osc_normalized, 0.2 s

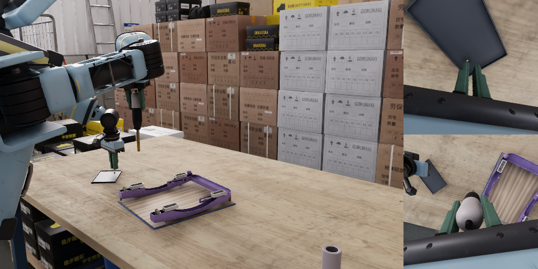R 545 73 317, 18 10 -98, 46 -89 0, 35. L 576 315 35, 7 8 -99, -2 100 8, 8. Base. Camera -234 -1089 514, 67 71 -22, 72 -69 -2

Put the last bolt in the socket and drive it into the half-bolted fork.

[0.003, 0.003, -0.003, 0.000, 0.000, 0.000, 1.00, 0.005, 0.006, 0.000, -0.005, -0.044, 0.356, 0.83, 0.000, 0.000, 0.000]
